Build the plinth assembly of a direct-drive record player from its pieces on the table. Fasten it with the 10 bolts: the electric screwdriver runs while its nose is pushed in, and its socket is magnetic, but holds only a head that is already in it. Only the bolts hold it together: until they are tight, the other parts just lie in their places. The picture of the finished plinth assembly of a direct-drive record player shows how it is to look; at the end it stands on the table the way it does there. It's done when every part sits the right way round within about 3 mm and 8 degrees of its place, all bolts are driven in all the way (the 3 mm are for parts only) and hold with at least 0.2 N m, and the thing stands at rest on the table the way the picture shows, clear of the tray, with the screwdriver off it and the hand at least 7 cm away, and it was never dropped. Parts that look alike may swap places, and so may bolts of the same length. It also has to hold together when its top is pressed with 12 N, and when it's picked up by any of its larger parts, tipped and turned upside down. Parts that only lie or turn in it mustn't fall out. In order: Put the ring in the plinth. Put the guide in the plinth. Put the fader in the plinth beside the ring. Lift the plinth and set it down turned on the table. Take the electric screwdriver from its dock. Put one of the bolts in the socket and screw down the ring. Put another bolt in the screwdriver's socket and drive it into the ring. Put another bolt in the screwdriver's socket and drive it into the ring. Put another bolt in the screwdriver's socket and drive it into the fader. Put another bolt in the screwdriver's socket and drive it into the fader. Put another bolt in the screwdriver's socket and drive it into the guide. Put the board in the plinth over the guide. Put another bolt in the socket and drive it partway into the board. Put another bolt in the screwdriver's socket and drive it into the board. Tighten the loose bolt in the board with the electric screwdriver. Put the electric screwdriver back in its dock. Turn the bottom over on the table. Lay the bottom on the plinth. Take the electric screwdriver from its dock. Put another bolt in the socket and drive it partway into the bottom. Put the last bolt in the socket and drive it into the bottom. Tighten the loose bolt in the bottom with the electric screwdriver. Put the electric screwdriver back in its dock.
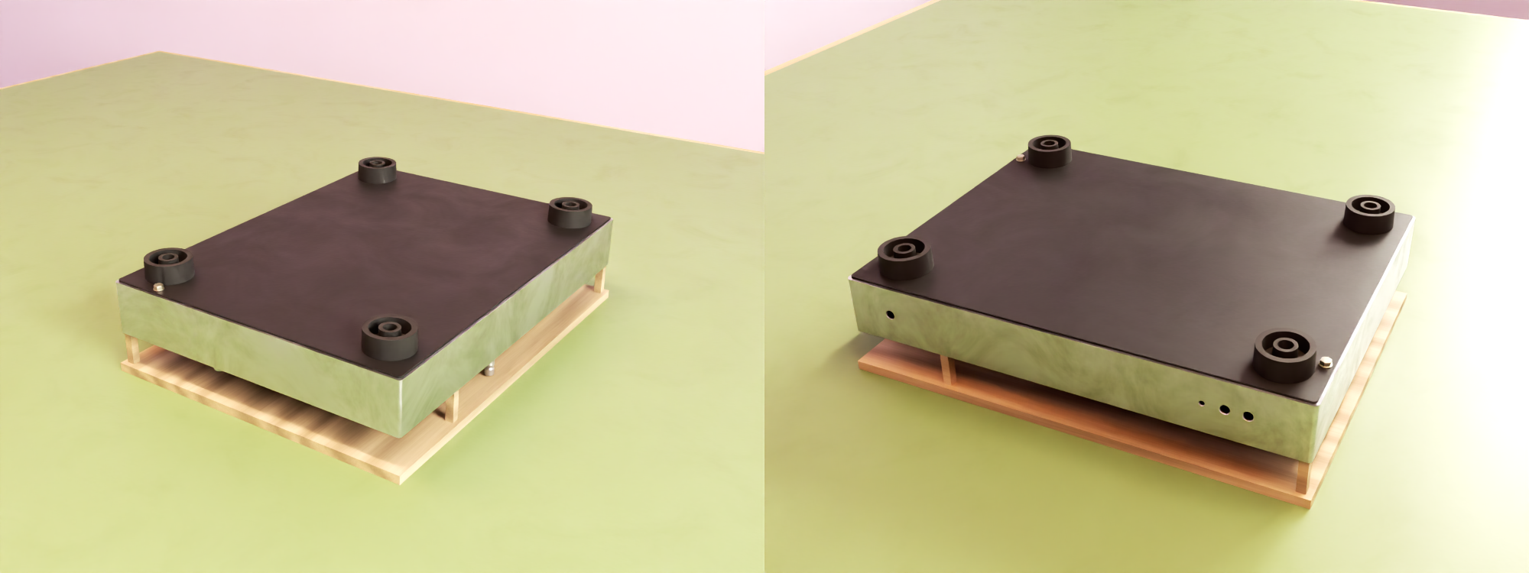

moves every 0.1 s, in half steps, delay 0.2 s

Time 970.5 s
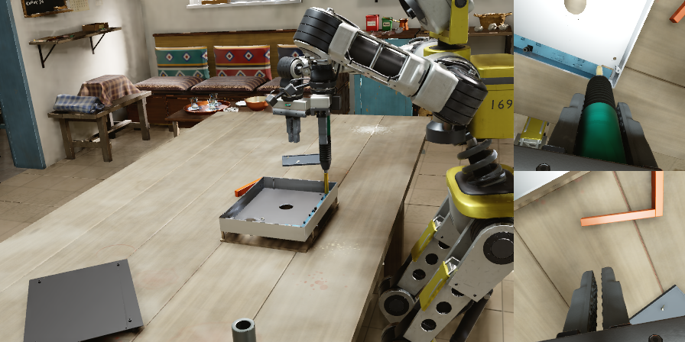C521 R518633655500600500418500557007e575584699 L536620608500600500527500596031e527542540

hold
L500506500
L500508500
hold
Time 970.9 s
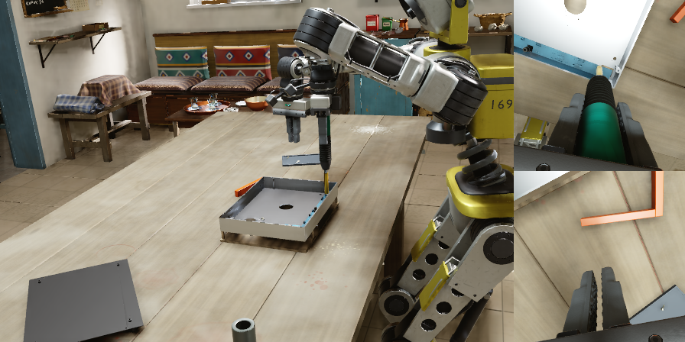C521 R518633655500600500418500557007e575584699 L536620608500600500527500596031e527542540

hold
hold
hold
L500508500
